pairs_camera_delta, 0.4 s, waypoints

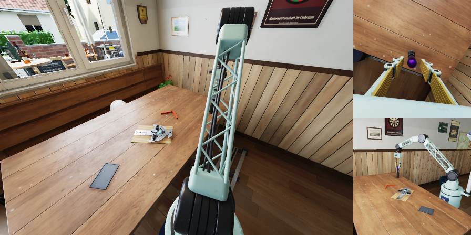R 358 -218 1109, 0 79 62, 39 -57 73, 62. Base. Head -56 37. Camera 1456, 0 -80 -60

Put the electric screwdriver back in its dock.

position x=+0 y=-50 z=-39 rotation rx=-0.1 ry=+0.0 rz=+0.0
